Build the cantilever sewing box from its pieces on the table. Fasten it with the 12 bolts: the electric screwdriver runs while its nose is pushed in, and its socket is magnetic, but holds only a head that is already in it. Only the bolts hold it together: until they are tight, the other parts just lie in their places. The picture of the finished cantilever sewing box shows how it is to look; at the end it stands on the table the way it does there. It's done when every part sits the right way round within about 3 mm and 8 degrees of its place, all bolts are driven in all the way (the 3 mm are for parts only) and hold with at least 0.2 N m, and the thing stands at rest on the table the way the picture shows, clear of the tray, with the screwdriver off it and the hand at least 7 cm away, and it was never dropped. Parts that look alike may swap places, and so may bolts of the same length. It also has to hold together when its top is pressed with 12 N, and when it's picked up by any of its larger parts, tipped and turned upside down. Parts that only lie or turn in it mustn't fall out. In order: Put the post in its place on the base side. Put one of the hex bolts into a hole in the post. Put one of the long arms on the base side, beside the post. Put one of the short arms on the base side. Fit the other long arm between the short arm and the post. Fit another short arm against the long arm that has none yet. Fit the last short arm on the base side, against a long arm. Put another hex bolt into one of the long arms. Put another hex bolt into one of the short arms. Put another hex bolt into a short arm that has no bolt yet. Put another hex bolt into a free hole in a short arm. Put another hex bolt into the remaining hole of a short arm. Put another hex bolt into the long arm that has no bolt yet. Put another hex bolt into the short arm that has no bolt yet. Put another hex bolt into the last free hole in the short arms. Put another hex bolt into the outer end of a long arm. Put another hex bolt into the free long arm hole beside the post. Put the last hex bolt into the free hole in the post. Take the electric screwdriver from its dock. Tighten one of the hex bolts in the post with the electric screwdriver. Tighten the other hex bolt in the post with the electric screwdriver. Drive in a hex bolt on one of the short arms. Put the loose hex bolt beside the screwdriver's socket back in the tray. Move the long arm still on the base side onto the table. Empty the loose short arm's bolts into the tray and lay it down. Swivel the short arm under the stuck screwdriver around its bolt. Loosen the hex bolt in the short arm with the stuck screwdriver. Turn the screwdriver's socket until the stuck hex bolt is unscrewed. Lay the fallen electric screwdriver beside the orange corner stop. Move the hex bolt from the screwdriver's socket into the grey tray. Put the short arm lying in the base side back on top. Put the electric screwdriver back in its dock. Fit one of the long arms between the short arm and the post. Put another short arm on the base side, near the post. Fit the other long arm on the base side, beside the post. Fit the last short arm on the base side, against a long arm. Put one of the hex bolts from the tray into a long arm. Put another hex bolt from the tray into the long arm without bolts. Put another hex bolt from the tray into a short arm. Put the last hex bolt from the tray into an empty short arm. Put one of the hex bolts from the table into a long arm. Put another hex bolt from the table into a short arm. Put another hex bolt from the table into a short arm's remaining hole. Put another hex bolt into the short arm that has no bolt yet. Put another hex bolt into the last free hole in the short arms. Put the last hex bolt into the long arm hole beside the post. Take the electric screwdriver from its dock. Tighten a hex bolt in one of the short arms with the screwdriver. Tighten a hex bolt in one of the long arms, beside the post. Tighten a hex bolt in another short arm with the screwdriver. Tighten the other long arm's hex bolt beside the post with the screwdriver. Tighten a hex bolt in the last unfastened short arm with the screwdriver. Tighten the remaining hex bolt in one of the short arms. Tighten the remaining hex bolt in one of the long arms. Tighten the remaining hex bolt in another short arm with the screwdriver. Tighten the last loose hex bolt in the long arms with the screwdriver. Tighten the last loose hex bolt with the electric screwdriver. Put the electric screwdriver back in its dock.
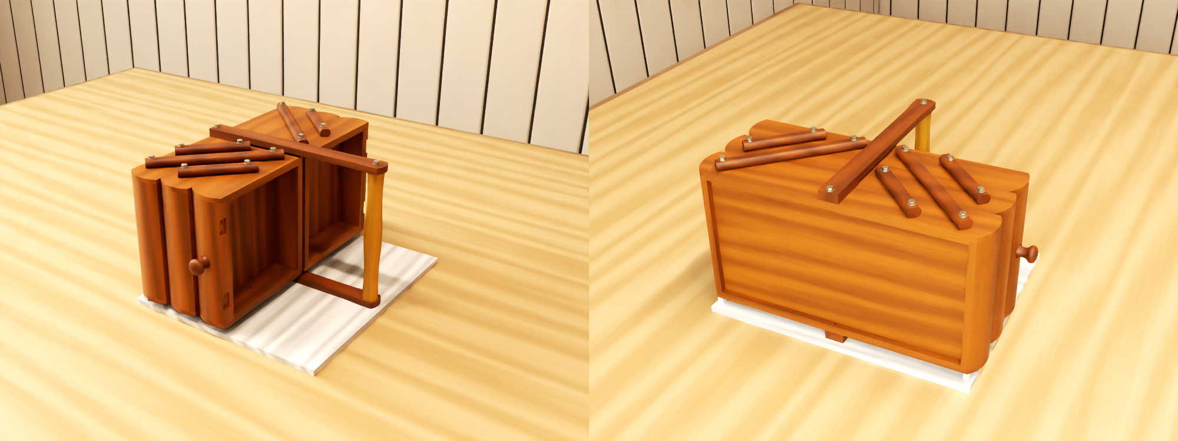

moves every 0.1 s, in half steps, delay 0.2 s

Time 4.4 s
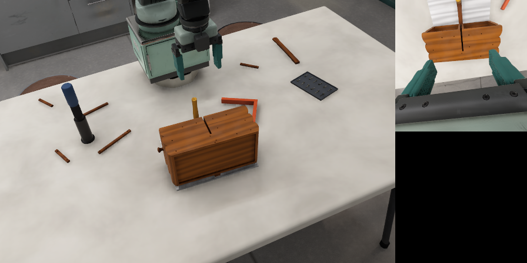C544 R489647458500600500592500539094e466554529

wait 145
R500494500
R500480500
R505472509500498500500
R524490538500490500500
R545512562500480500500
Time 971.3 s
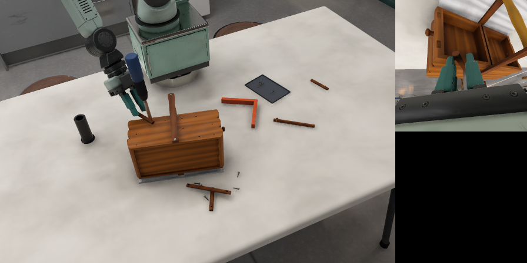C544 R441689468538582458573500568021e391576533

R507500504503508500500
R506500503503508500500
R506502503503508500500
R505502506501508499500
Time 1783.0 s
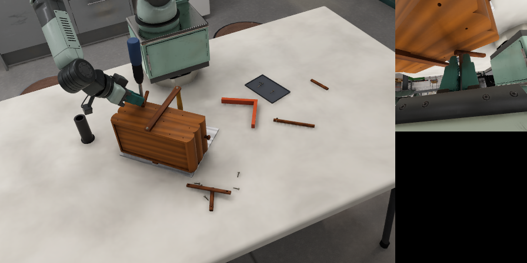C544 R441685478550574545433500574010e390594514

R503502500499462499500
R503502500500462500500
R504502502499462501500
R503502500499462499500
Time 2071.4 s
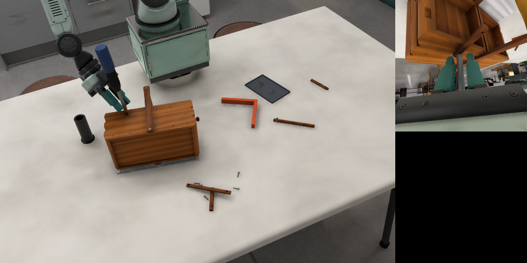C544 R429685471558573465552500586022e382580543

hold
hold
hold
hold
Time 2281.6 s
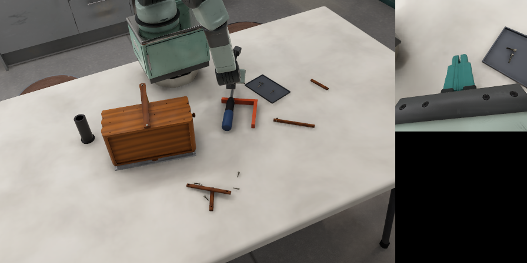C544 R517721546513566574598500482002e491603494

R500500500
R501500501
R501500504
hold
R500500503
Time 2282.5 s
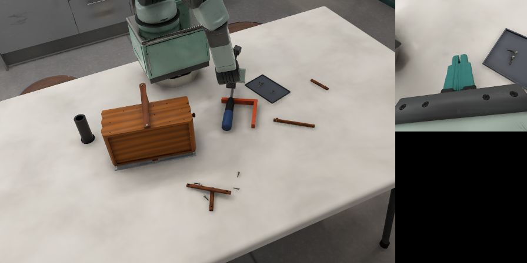C544 R517721547513566574598500482002e491603494

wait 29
R501502501
R500504503
hold
R500502500
hold
hold
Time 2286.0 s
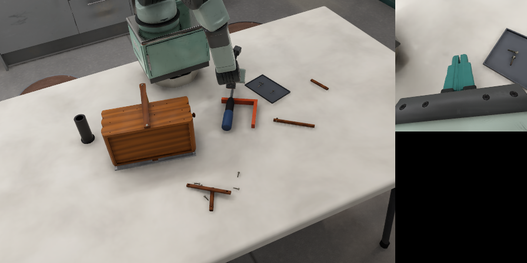C544 R518721547513566574598500482002e491604494

hold
Re492502494
hold
R500502503
R500502503
R501502504
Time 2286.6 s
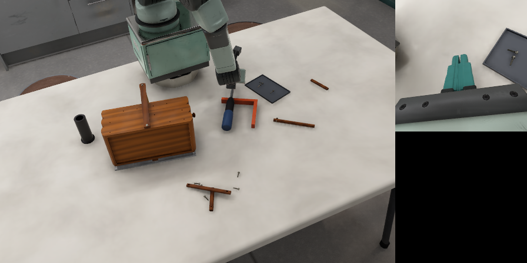C544 R518721547513566574598500483002e490605493

hold
hold
hold
hold
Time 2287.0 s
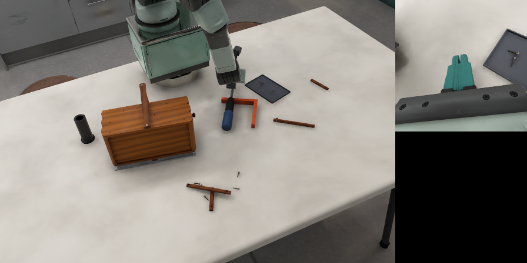C544 R518722548513566574598500482002e491605493

hold
hold
hold
R500502503
R501502504
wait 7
R500500503
R501500504
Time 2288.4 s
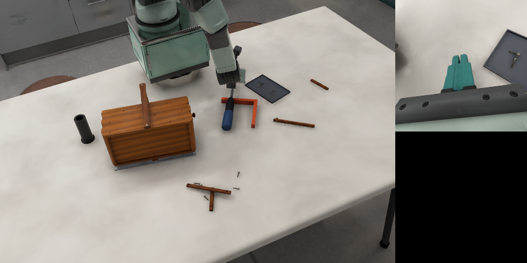C544 R518722549513566574598500482002e491605493

R501500504
hold
hold
hold
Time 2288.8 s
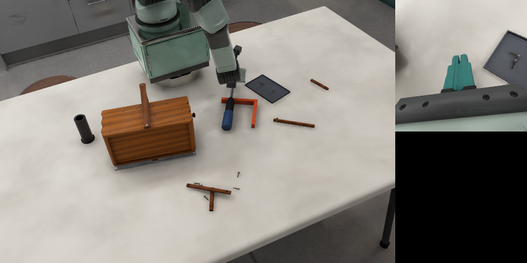C544 R518722549513566574598500482002e491605493

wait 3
R500500503
R501500504
R501500504
R501500504
hold
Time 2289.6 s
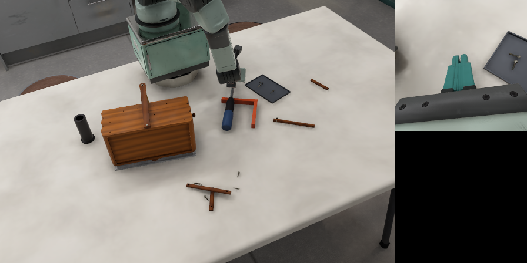C544 R518722550513566574598500482002e491605493

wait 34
R499498501
R500494503
R503488503
R506486503
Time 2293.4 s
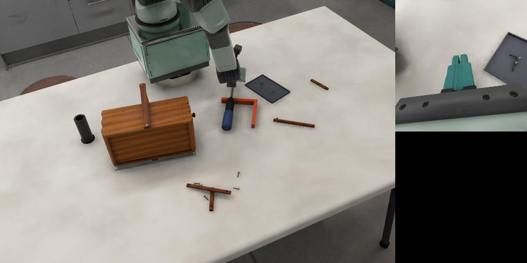C544 R518722551513566574598500482002e491605493

R511484500
R524484497
R537484493
R543482493
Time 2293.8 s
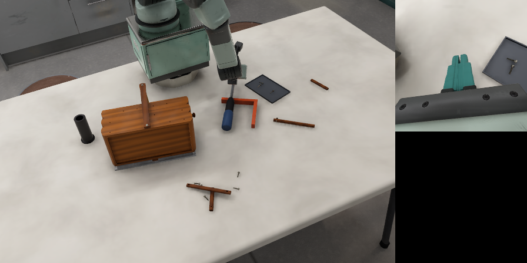C544 R520719551513566574598500482002e492602495

R543484493
R544484492
R541484491
R541484491
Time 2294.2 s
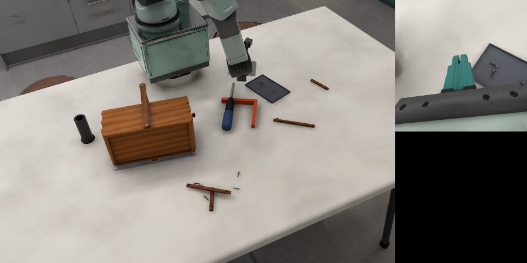C544 R529715549513566574598501483002e497599499

R540486493
R530488494
R519492496
hold
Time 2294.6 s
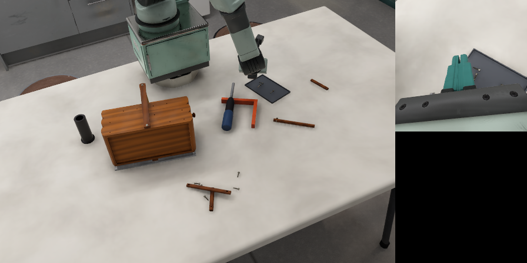C544 R538712548513566574598500483002e500597503

R503500500
hold
hold
hold
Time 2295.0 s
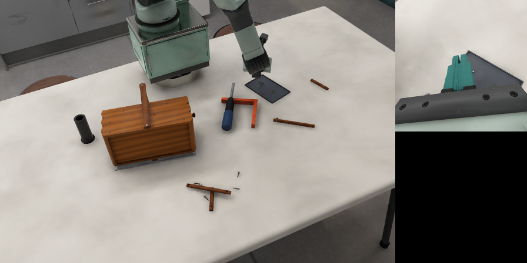C544 R540711547513566574598500482002e501597503

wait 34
R506504497
R516512496
R526522495
R534528493
R536530491
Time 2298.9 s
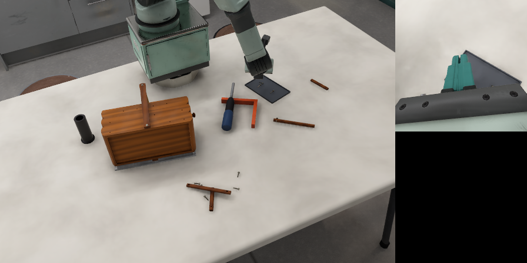C544 R543714547513565574598500483002e503600503

R534530490
R527528494
R517526498
R507524499
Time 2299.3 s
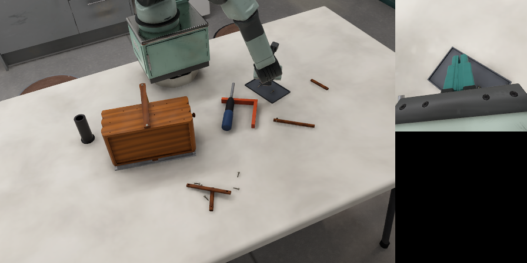C544 R550720545513565575598501483002e508608503

R503522497
R501516499
hold
hold
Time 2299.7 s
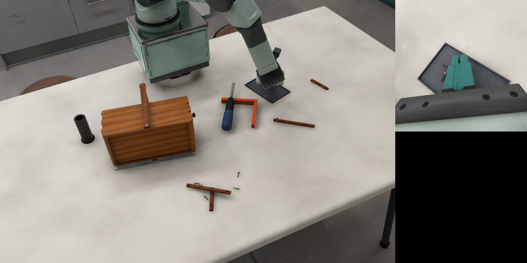C544 R551725545513565574598500483002e509612503

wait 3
R500502500
R500504500
R500504500
R500504500
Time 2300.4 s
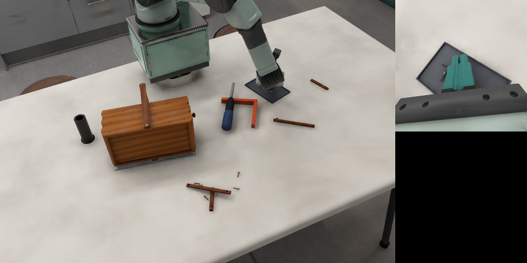C544 R551725545513566574598500482002e509613503

R500506500
hold
R500504500
R500504500
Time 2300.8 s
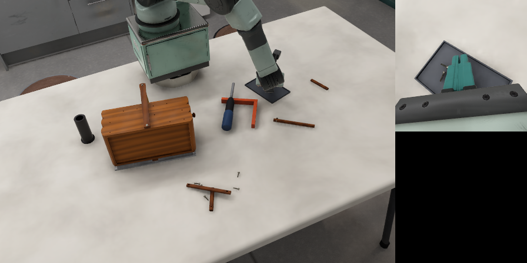C544 R551726545513566574598500482002e509614503

R500506500
R500506500
R500500500
hold
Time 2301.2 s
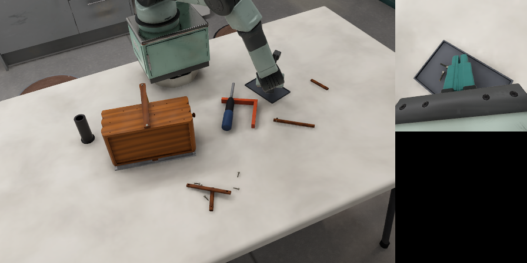C544 R551727545513565575598500483002e509614503

hold
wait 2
R500500500500500500514
R500500500500500500511
hold
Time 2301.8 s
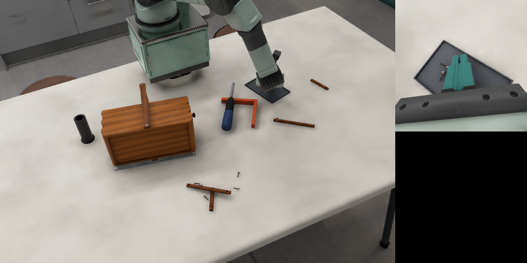C544 R551727545513566574598500482002e509614503

hold
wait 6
R500498500
R500492500
R500486497500500500540
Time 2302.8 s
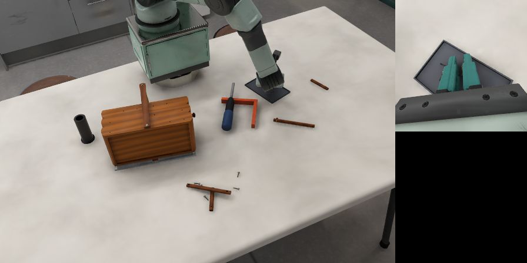C544 R551726545513566574598500482013e509614503

R499480493500500500540
R498476486500500500540
R496470479500500500540
R496470479500500500529
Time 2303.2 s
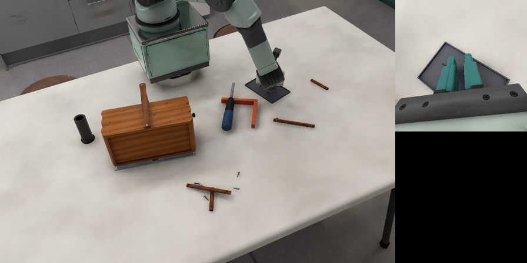C544 R551722543513566574598500482031e508610503

R498474483
R498482489
hold
hold
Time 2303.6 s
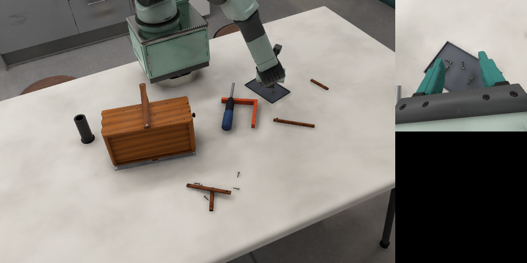C544 R551717539513566574598500482060e506606503

hold
R500500500
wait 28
R499496499
R499480499500498500500
R493464490497494500500
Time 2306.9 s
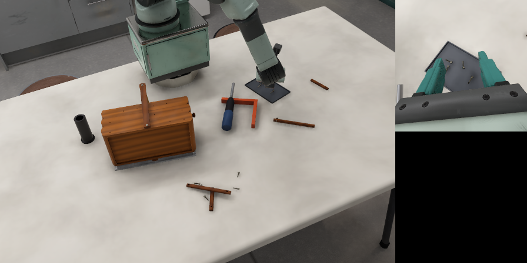C544 R550716539513566574598500482060e506605503

R473452468490480501500
R452450449483468502510
R438448437482462501500
R433450431480460499500
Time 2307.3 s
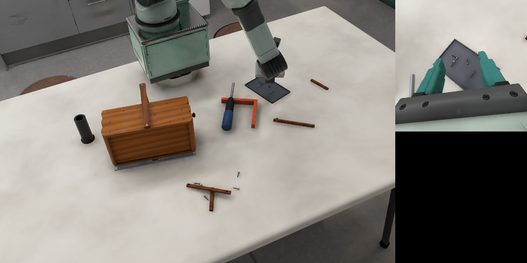C544 R545707533503571570600500496060e504595507

R430454428480460499500
R429456430482462498500
R426458432483466497500
R424460434485468495500
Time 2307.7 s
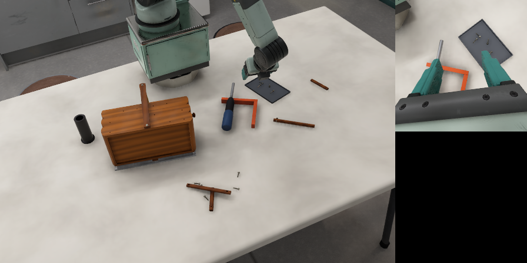C544 R530697517486580558597499524070e499584511

R420462435485468495500
R418466442487470495500
R416466445487472495500
R411466446487474495500
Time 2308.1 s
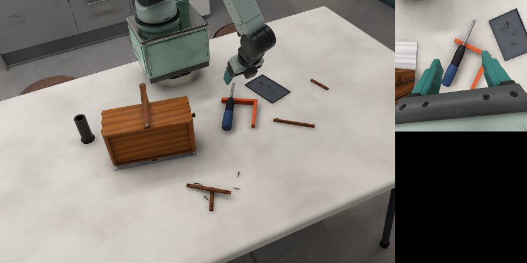C544 R513688504478587544589499546070e490574514

R411470452489474494500
R411472457490474493500
R406476461490476493500
R402482466490476493500
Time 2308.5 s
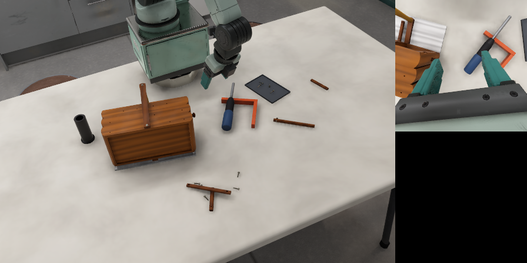C544 R494682493475591532578499563070e478565517

R402488471490476493500
R403494478490476493500
R401498485492476491500
R401498491490474490500
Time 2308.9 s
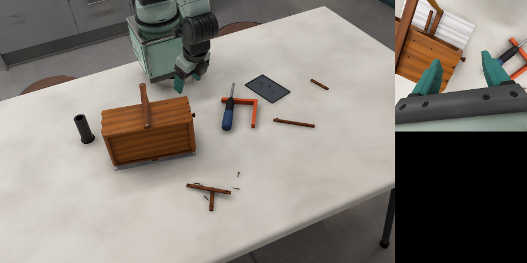C544 R472679486476595521565500576070e467559521

R397500498490474490500
R401500505493474490500
R400500514495472489500
R404502521493472487500
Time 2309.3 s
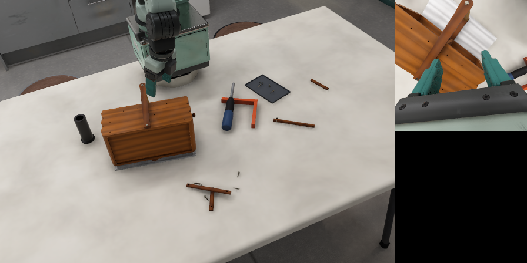C544 R450679485481598511549500587070e454555525

R403506528492470486500
R411512534493468484500
R421524536495468486500
R429534536496470487500
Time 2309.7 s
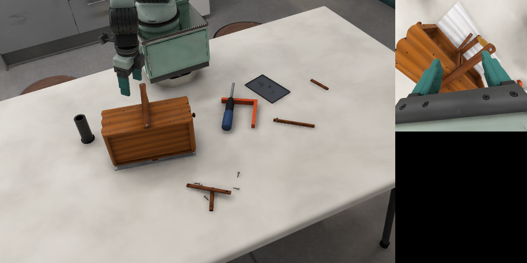C544 R429680490491600503528500596070e440552531

R449540531498476489500
R468542524499484493500
R485534514500492497500
R496522504501496499500
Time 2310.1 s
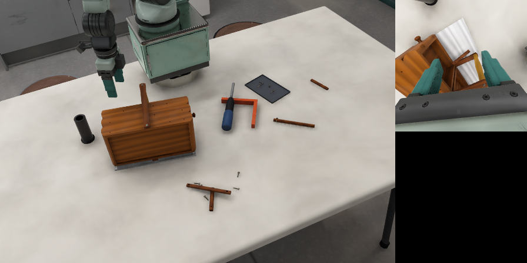C544 R417689497500600500510501599070e426556530

R499512501
hold
hold
hold
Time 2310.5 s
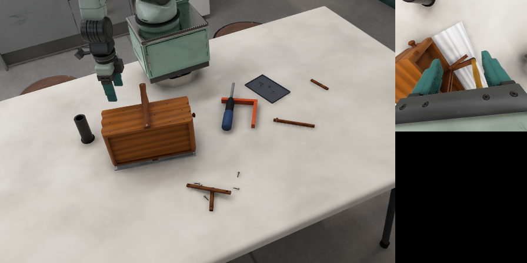C544 R417692498500600500508500600070e424558528

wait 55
R500496500
R500480500
R499468499499506501500
R497466500501524507500
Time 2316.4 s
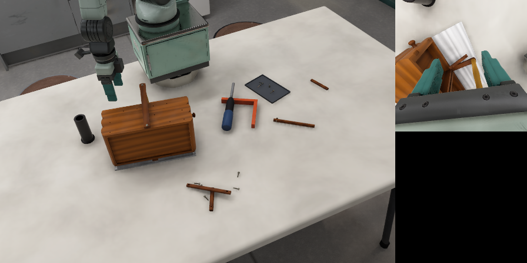C544 R417690498500600500508500600070e425557530

R497472503502542511500
R496484504505556514500
R494494505509562516460
R496498507509562516460
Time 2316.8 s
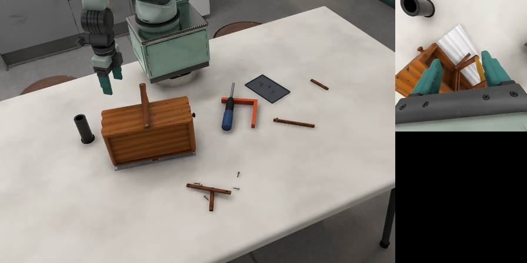C544 R416684498494600502531500595070e431553533

R496500507511562515460
R498500507512564513466
R498498507514564512500
R500496508515564510500
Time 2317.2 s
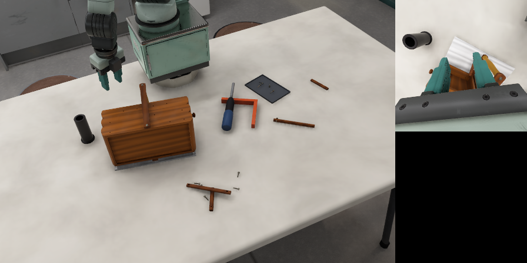C544 R415684500486598516576500565029e440555526

R500498508518562508500
R503498509518562505500
R503498509517564503500
R504498507517562501500
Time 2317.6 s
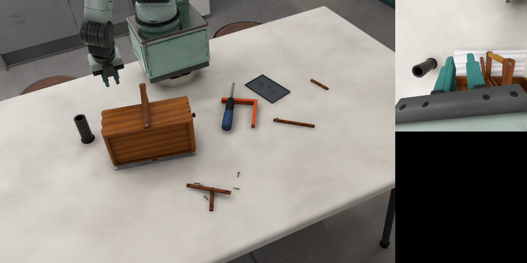C544 R415683501493594534598499522022e442559519

R505498506518564499500
R505498506519564496500
R507498504519564494500
R508498503517562492500
